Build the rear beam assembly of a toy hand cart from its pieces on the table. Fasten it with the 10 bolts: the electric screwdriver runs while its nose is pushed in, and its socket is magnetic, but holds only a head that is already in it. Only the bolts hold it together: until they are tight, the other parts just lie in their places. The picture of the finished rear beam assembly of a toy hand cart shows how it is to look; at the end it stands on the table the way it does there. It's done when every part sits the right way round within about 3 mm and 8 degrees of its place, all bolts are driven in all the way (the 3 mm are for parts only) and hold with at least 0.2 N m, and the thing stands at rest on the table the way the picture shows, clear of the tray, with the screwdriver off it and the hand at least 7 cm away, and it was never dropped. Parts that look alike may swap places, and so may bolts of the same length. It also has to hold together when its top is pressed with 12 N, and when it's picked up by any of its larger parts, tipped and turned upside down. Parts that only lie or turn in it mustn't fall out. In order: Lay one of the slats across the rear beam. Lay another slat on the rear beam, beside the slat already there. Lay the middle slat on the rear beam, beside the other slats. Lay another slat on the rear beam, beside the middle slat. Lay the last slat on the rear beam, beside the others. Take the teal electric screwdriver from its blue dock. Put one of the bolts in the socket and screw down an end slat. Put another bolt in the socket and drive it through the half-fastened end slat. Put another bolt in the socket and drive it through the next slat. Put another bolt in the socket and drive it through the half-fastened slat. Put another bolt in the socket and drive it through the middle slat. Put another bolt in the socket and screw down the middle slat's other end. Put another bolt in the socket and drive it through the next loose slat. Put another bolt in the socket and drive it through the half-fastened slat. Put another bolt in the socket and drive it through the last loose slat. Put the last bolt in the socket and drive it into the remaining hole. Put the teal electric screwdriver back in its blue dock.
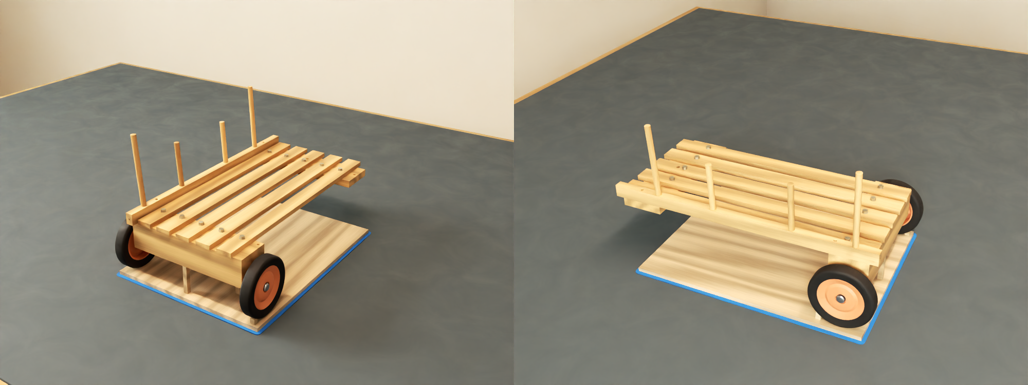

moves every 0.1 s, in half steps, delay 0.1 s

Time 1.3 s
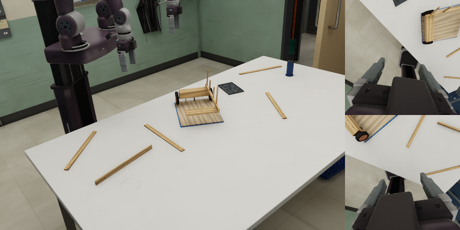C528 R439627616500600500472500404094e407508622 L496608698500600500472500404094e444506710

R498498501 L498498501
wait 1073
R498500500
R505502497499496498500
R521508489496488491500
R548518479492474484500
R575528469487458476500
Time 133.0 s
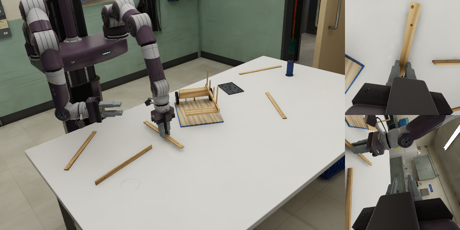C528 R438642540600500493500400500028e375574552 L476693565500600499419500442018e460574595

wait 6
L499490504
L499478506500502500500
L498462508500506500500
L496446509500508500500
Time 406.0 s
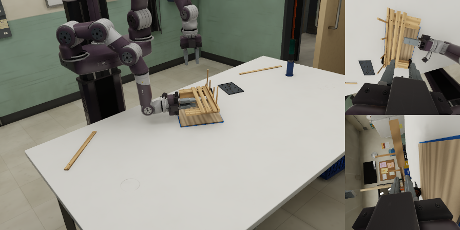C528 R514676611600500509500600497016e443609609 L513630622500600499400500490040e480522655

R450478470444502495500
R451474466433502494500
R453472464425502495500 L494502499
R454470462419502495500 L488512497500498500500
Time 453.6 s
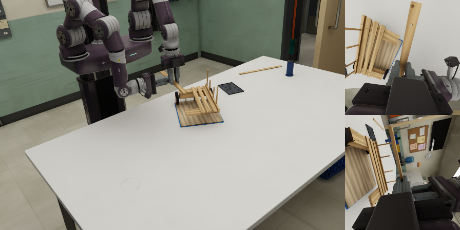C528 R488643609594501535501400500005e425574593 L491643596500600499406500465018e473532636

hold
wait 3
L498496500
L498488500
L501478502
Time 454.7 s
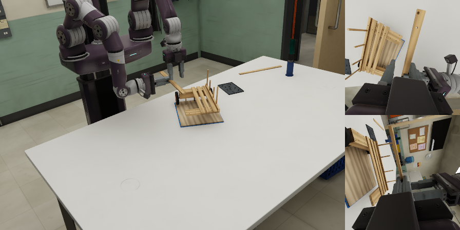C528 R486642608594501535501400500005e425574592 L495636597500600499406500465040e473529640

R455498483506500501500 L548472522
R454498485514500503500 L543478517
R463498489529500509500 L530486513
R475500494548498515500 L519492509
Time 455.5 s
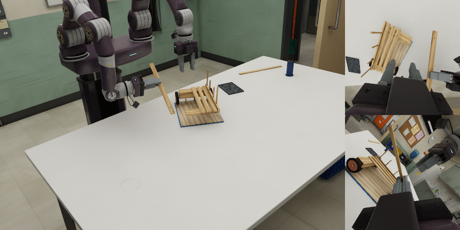C528 R475643604594500535520418447005e418574584 L507631601500600499406500465040e478527644

R500498502583500530500 L498498501
R500498502581500530500
R498498501583500530500
R498498501581500530500
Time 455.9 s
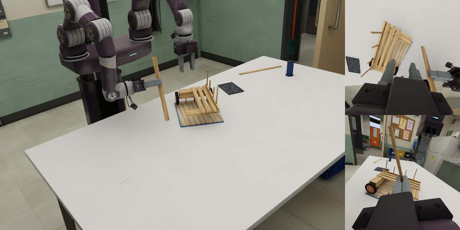C528 R475643604593500536534469411005e420574582 L507630601500600499406500465040e478527644

R500498502579500529500
R500498502577500529500
R500498502579500529500
R498500501581500530500
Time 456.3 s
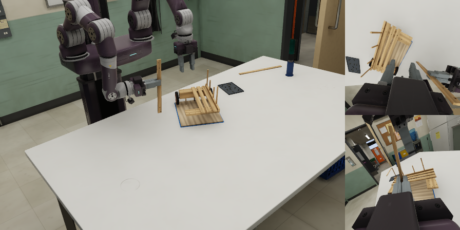C528 R475642604593500536534530411005e422574581 L507631601500600499406500465040e478527644

R498500501583500530500
R498498500583500530500
R498498500583502530500
R501500502581502530500
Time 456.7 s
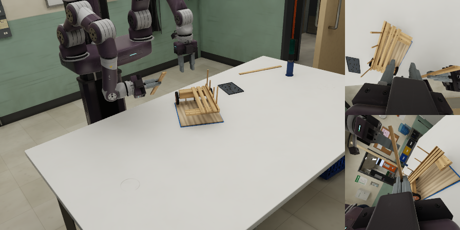C528 R475642604593500536520582446005e423574579 L507631601500600499406500465040e478527644

R507506504572502525500
R519514507561504521500
R535528510544508515500
R550542516527514508500
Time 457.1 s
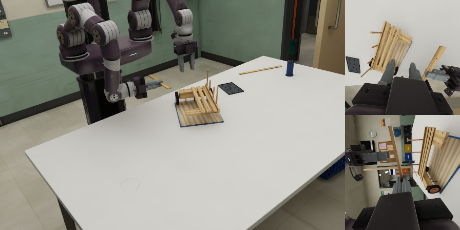C528 R478645605594500534503600492005e426576579 L506630601500600499406500465040e478527644

R563552519511518505500
R569556521501518502500
R571558521498518500500
R570560519498520500500
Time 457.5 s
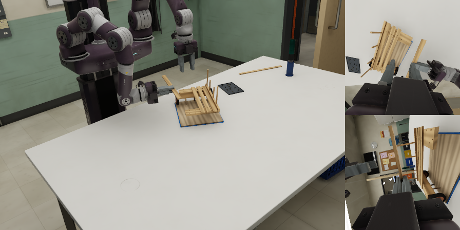C528 R492656608597500524500600501005e437586590 L507630601500600499406500465040e478527644

R564556515500518502500
R556550513500516502500
R545542511500512502500
R533534508
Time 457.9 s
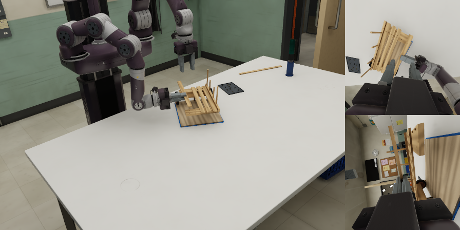C528 R506668611599499513501600501005e444598604 L507631601500600499406500465040e478527644

R523526506
R516522504498502501500
R512514503
R508510502
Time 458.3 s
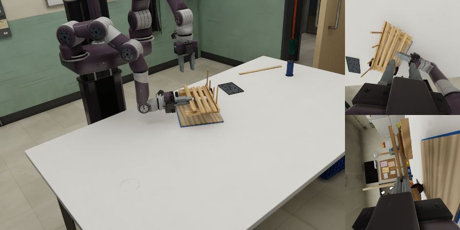C528 R511673612599500510500600501005e445605608 L507631601500600499406500465040e478527644

R504504501
R500502500
hold
hold
hold
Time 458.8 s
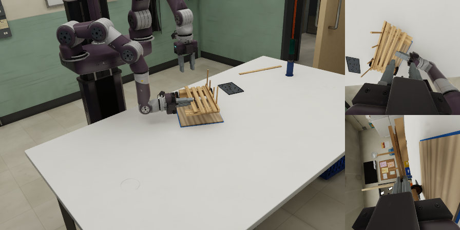C528 R512675612599501510499600500005e445606609 L507631601500600499406500465040e478527644

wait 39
R500500500
R505502497500502500500
R505502497
R502502499
R498502500
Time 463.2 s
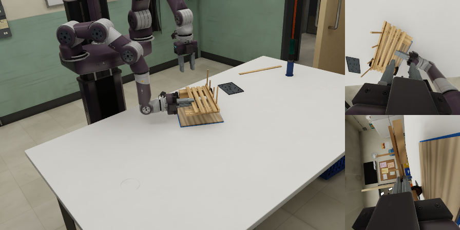C528 R513675612600501509499600500005e445607609 L507631601500600499406500465040e478527644

R498502500
hold
R498500500
R496500501
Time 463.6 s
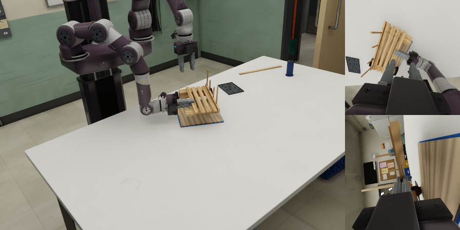C528 R513676612600501509499600500005e445608609 L507631601500600499406500465040e478527644

R496502501
R498502501
R498502501
R498502501500500500500
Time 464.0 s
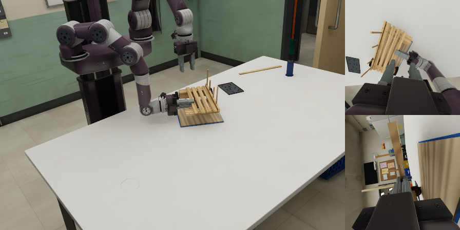C528 R513676612600500509500600500005e445609609 L507630601500600499406500465040e478527644

hold
R498498501500500500500
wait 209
L499500506500498500500
L503502515500496500500
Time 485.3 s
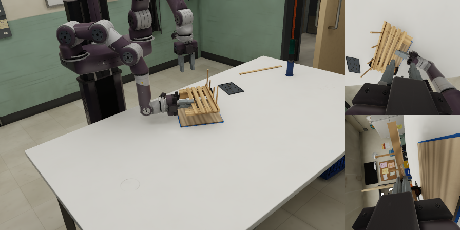C528 R513677612600500509500600500005e445609609 L507631601500600499406500465040e478527644

R498498501500500500514 L510508527500492500505
R498498501500500500511 L516514543500486500500
L523522559500480500500
L531528575500474498497
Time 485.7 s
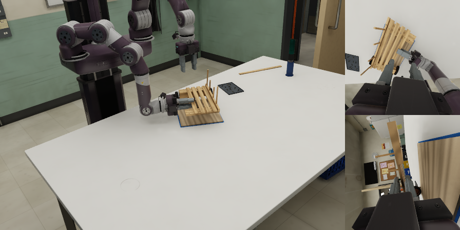C528 R513677612600500509500600500016e445609609 L509633607500600499409500459045e480526647

R496498501 L537530585500472498500
R492498500 L538530589500470500500
R485498501 L538528591500470500500
R478498499 L540522592502470499500
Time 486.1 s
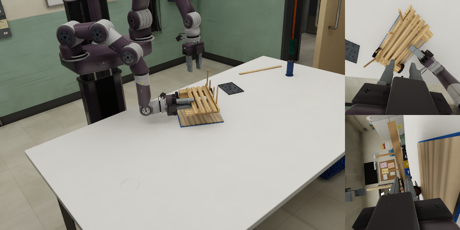C528 R512677612600500509500600500016e445609609 L517639624500600499418499442042e485527653

R470496497494500499500 L540516592502470499500
R464492496484500498500 L539508587502470499500
R464484496470500497500 L539502587502470499500
R470474497452498495500 L540500592502470499500
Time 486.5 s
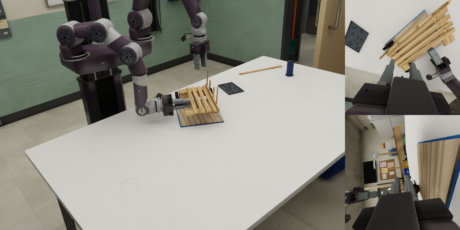C528 R507676611600500509500600495016e444608608 L526643642500600499433499426042e492528662

R476466498435498495500 L539500596502470499500
R480460497423500494500 L541502594502468499500
R482456496416500492500 L542500592502468499500
R482456496414498492500 L543498588502470499500
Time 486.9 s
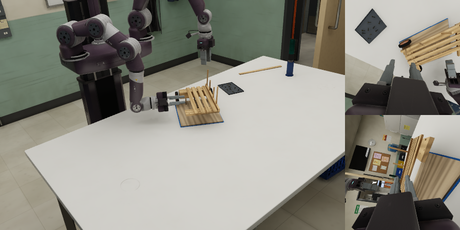C528 R501670611600501509503588453016e443601605 L535644662500600499451499413042e497529672

R482458496414498492500 L541498588502470499500
R481456495414498492500 L540498592502470499500
R481456495416500492500 L539500594502470499500
R482458498416500492500 L540504592502470499500
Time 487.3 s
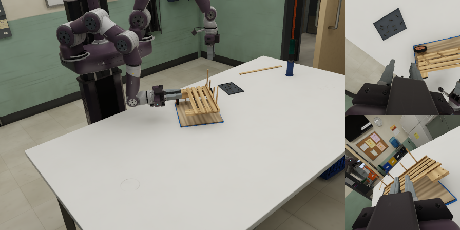C528 R498661610600501509508543410016e442592603 L544644681500600499472499404042e502531683

R482458496416498492500 L539516585502472499500
R481458493414498492500 L535528578502474499500
R481460493416500492500 L530544571502476499500
R481462495420500491500 L529558569500478498500
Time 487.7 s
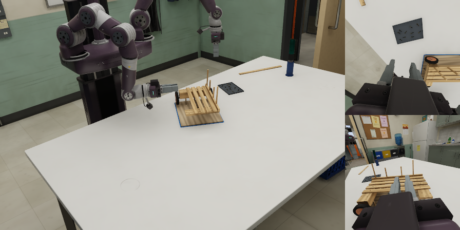C528 R494653609600501509510482402016e439584601 L552648699500600500492500400042e508537693

R482462496422500492512 L529568567500478498500
R482460496419498493500 L531570567502478499500
R481458495416498492500 L530572565502478499500
R481458495416500492500 L528572562503480497500
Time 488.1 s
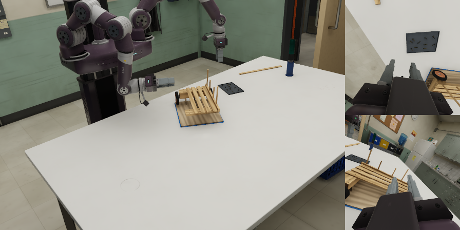C528 R491645608600501509507430429028e436576600 L559662713499600499509500400042e516550702

R481460495420500491500 L527568560501480496500
R482464496426498493500 L522560553500482498500
R484472496442498494500 L517546539502486499500
R490482498460500495500 L512530526503492497500
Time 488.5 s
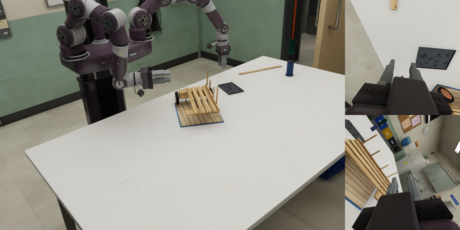C528 R487637607600501509503402480028e432568599 L564676725500600499523499403042e521566710

R494488499478500497500 L509516514501496496500
R496494499490500498500 L502506507500498498500
hold
hold
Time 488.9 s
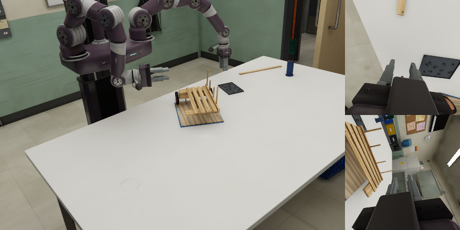C528 R486634607600501509501400500028e430565599 L566681729501600500527500404042e522572712

hold
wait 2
B501503500
B503509500
B506519500
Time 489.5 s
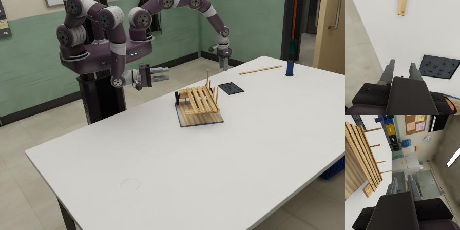C528 R486634607600500509500400500028e430566599 L567681729501600500527500404042e522572712

B509529500
B512538500
B514546500
B516552501
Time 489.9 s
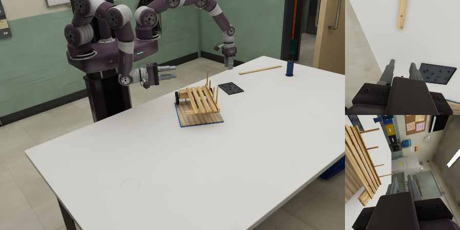C528 R497634611600500509500400500028e442566603 L577681733501600500527500404042e533572716

B518557501
B519561500
B520563500
B520565501
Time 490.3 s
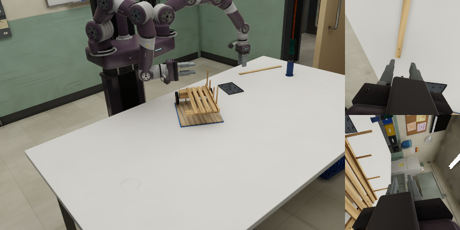C528 R520634619600501509501400500028e465566612 L600681742501600500527500404042e556572725

B520563501
B519561500
B518557500
B516552500
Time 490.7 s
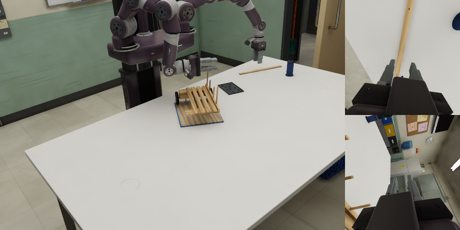C528 R547634629600501509501400500028e491566621 L627681752501600500528500404042e582572734

B514545501
B512538501
B509529500
B506519500
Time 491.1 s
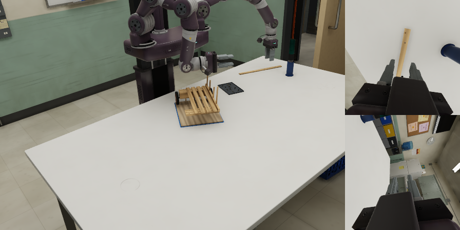C528 R566634636600501509501400500028e510566628 L646681759501600500528500404042e601572742

B503509500
hold
hold
hold
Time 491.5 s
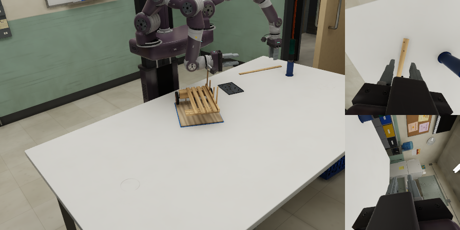C528 R571634638600500509501400500028e515566630 L651681761501600500528500404042e607571743

hold
hold
hold
R496498499
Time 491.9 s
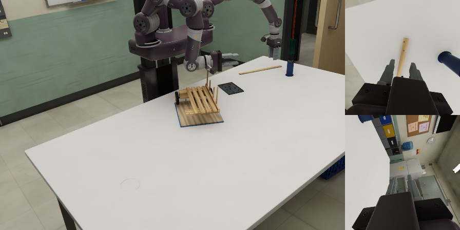C528 R571634638600501509501400500028e515566630 L651681761501600500528500404042e607572743

hold
hold
hold
hold
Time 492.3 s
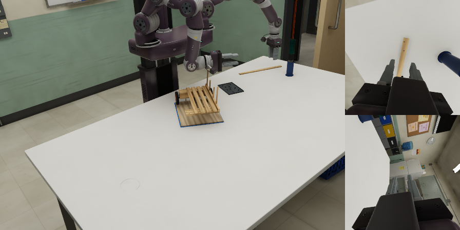C528 R571634638600501509501400500028e515566630 L651681761501600500528500404042e607572743

hold
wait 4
L498504500
L498510500
L498518500
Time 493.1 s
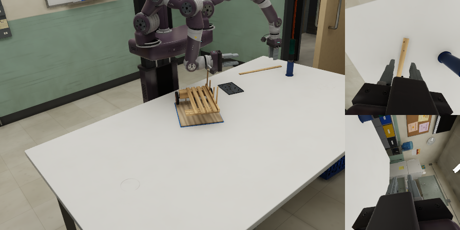C528 R571634638600501509501400500028e515566630 L651681761501600500528500404042e607572743

L498524500
L498530500
L500530502
L498526501
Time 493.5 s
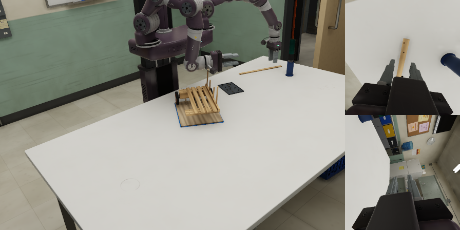C528 R571634638600501509501400500028e515566630 L651687761500600500528500404042e607577744

L498520501
L498510501
L498506500
hold
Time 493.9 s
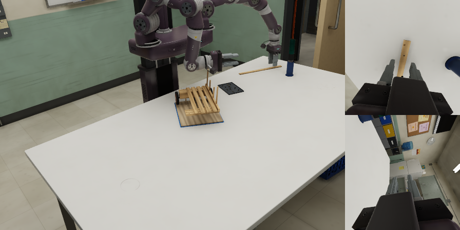C528 R571634638600501509501400500028e515566630 L651692761501600500528500404042e608582744

hold
hold
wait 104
L498500501
L498504501
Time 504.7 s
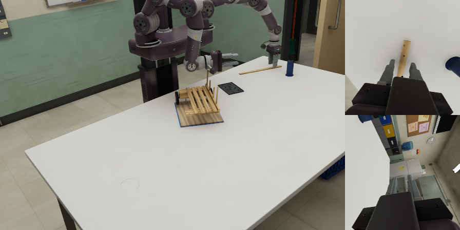C528 R571634638600501509501400500028e515566630 L651692761501600500528500404042e608582744

L498506501
L496508499
L496508499
L496508501
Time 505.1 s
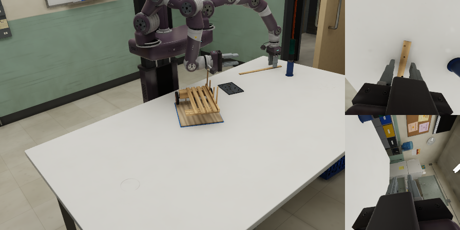C528 R571634638600501509501400500028e515566630 L651694761501600500528500404042e608584744

L498508501
L498508500
L498506500
L498502500
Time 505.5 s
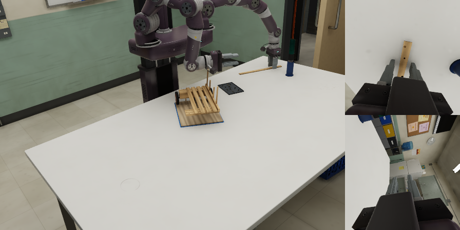C528 R571634638600501509501400500028e515566630 L651696761501600500528500404042e608586744

L498502500
L498502500
L498502500
L498502500
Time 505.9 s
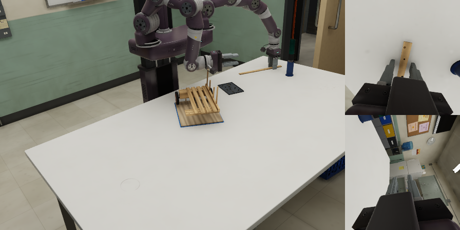C528 R571634638600501509501400500028e515566630 L651697761501600500528500404042e608587744

L498498500
hold
hold
hold
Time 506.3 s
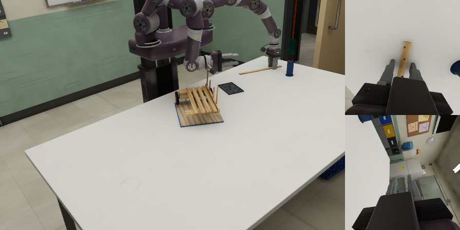C528 R571634638600501509501400500028e515566630 L651697761501600500528500404042e608587744

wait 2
L498498500500500500496
L498498500500498500500
L496498499500498500496
L496498501500500500496
L498498501500500500496
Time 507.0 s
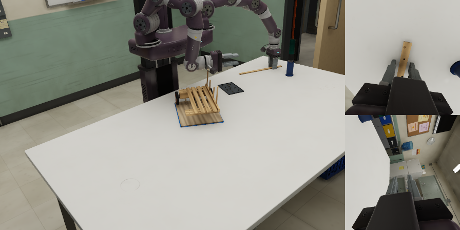C528 R571634638600501509501400500028e515566630 L651697761501600500529500404037e608587744

L498498500500500500496
L498498500500500498496
L498498500500500498496
L498498501500500500496
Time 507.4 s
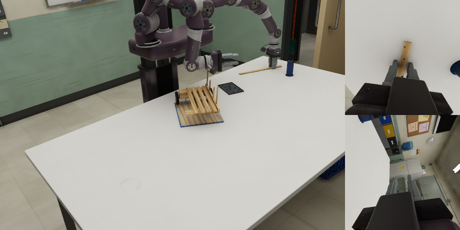C528 R571634638600501509501400500028e515566630 L651697761501600500528500404029e608587744

L498498501500500500496
hold
L498498500500500500496
hold
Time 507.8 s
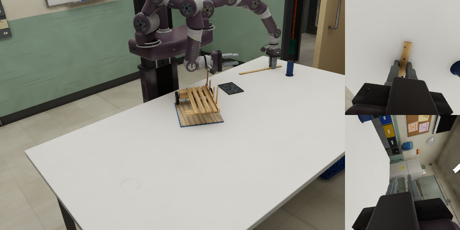C528 R571634638600501509501400500028e515566630 L651697761501600500528500404022e608587744

L498498500500500500496
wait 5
L498494500
L498488500
L498480500
